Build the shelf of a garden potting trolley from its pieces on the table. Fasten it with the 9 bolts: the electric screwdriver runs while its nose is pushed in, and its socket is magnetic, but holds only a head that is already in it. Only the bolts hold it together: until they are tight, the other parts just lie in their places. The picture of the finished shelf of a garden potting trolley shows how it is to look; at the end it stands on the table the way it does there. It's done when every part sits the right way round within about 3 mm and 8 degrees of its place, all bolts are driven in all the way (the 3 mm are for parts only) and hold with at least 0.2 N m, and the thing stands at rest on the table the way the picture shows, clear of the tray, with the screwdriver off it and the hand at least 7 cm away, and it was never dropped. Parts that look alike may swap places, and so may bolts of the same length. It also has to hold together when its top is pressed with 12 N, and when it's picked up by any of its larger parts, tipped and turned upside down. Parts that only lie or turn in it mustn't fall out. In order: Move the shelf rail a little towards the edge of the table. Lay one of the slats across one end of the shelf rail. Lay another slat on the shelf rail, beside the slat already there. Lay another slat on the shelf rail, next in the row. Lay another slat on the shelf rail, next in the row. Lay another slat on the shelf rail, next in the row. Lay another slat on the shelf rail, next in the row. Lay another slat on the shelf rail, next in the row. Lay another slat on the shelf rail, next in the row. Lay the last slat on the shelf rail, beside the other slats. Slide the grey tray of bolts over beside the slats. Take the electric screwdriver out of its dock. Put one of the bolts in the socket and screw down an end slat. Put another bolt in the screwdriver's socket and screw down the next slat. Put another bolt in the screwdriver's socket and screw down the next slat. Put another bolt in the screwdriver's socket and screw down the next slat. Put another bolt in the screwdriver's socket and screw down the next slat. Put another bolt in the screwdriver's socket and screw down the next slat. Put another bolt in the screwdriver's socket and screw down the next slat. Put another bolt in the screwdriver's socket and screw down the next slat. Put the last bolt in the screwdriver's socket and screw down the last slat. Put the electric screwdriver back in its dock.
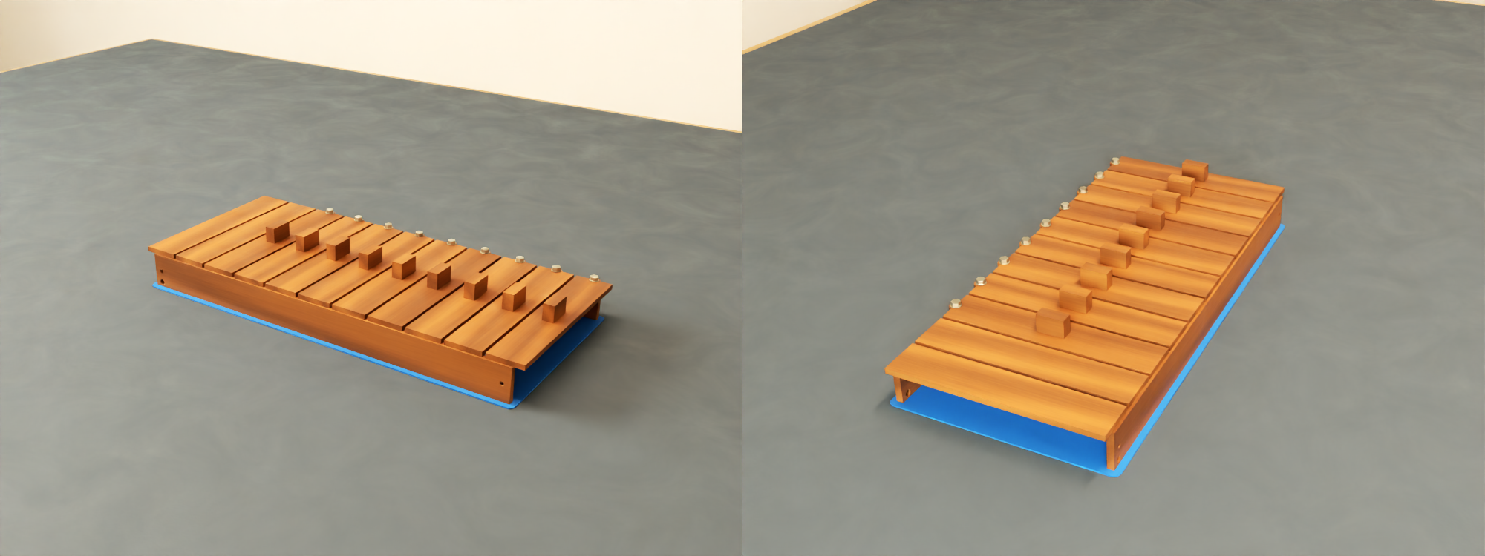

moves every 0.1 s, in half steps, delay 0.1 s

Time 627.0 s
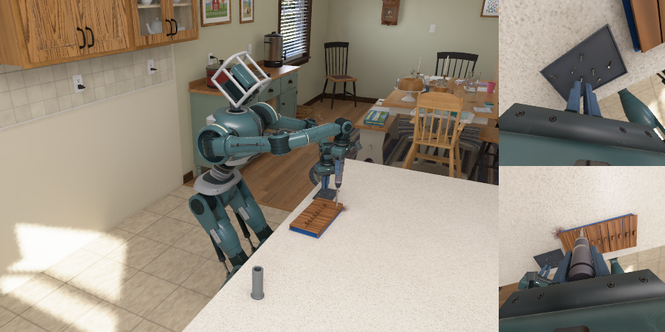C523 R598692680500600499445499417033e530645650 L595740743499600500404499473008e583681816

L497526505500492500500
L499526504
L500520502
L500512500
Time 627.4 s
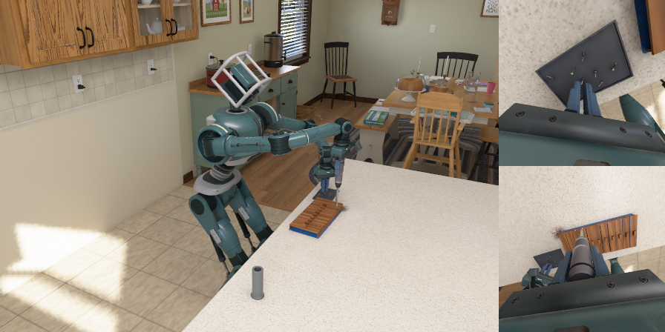C523 R598692680500600499445499417033e530645650 L595745743499600500405499469008e582682817

L500506500
hold
hold
L500500500500500500492
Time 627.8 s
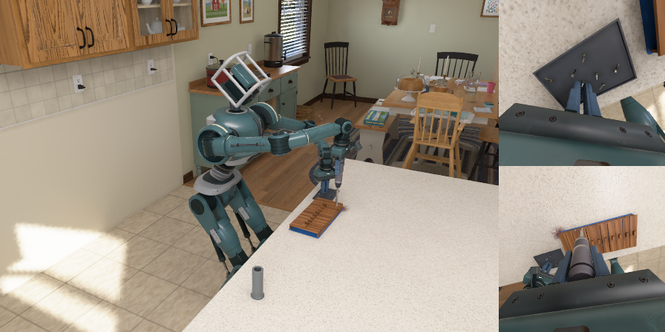C523 R598692680500600499445499417033e530645650 L595746743499600500405499469008e582683817

hold
hold
hold
hold
hold
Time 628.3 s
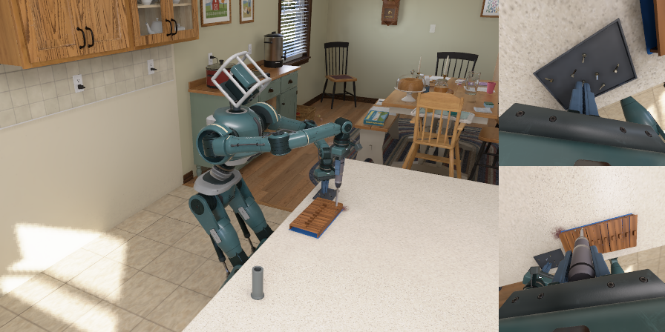C523 R598692680500600499445499417033e530645650 L595746743499600500405499469002e582683817

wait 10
R500496500 L500498502
R500492500 L500488502
R498484502 L500470498
R498474502 L498448490495504503500e507476503
R497468503 L498436474483510508500
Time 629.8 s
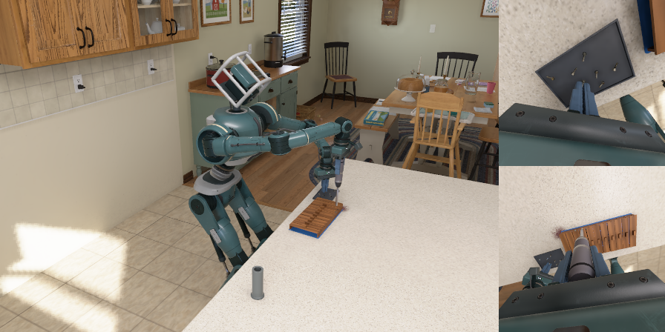C523 R598690680500600499445499417033e530645651 L595744743499600500405499469002e582682817

R493464504 L497442449465522516500
R490466508 L495458427449532521500
R486466513 L495474417438538524500
R483472518 L495484411431538521500
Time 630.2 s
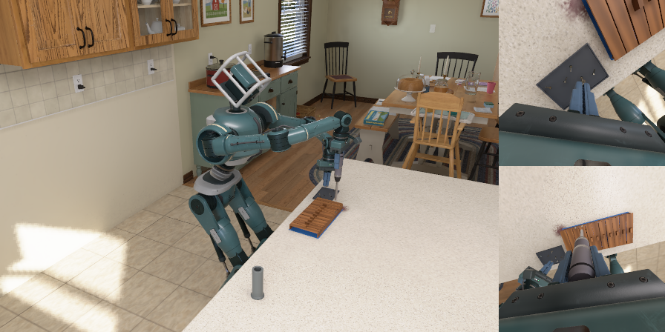C523 R597684681500600499445499417033e529641651 L595732734488597478402484485002e582679818

R480478521 L499486408424536516500
R478482521 L499484408421534511500
R478486523 L499482410418530507500
R480488521 L498482415419524505500
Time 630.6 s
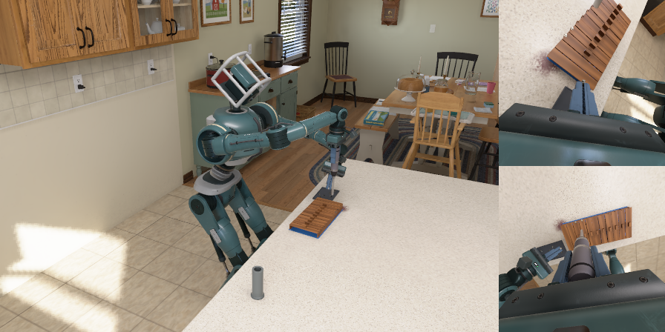C523 R593679685500600499445499417033e528639650 L595729716466572439406475523002e580687816

R485492515 L499484420425518502500
R491494508 L497484429434514500500
L491486437451508498500
R498498500 L484488446469504498500
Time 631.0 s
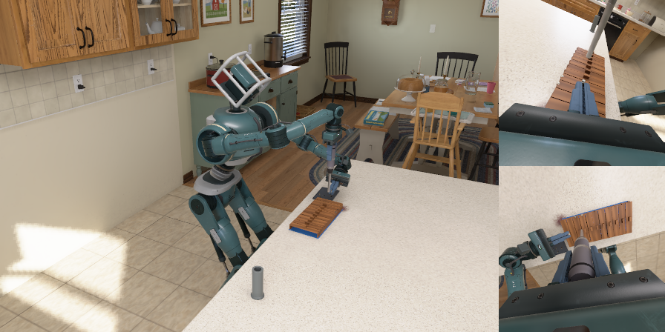C523 R589678688500600499445499417033e527638649 L595725699455531417411493546002e576702806

L482490455485502499500
L482496465496500499500
L487498476
L491498486
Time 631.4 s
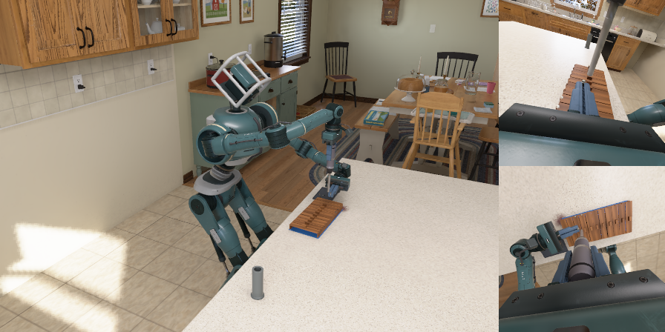C523 R589678688500600499445500417033e527638649 L592724689453520414412500548002e575708798

hold
hold
hold
hold
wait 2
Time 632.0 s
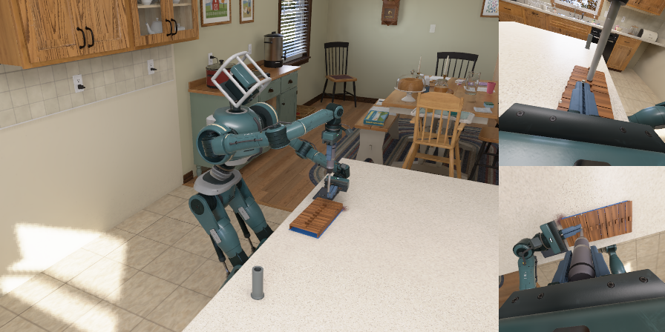C523 R589678688500600499445499417033e527638649 L591724687453520414412501548002e575708797

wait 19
R504498499
R507500496
R509502494
R507504496
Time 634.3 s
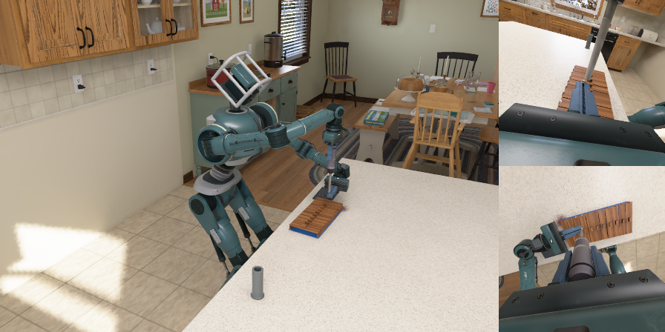C523 R590678687500600499445499417033e527638650 L591724687453520414412501548002e575708797

R504504499
R502504500
R500502500
R500500502
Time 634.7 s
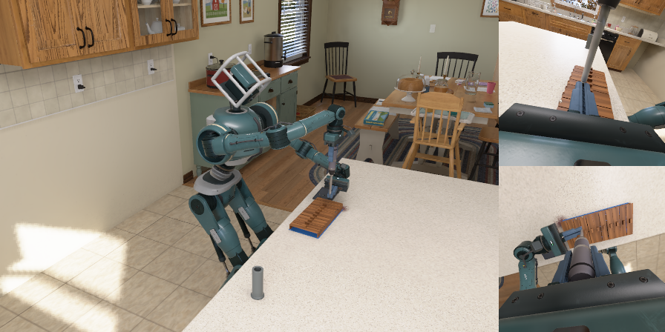C523 R591679687500600499445499417033e528638650 L591724687453520414412501548002e575708797

R498498502
R498498500
R497498497 L500498500
hold
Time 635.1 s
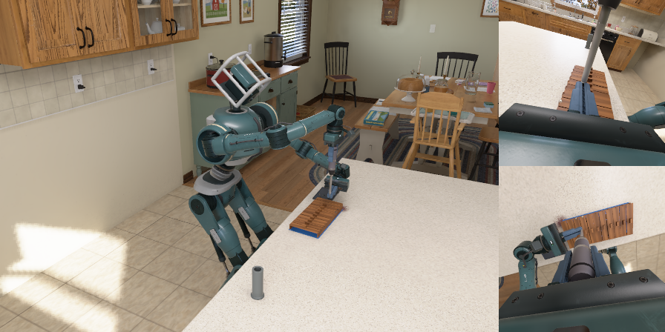C523 R591679687500600499445499417033e528638650 L591724687453520414412501548002e575708797

R500500498
R502500500
R502500502
R500500502
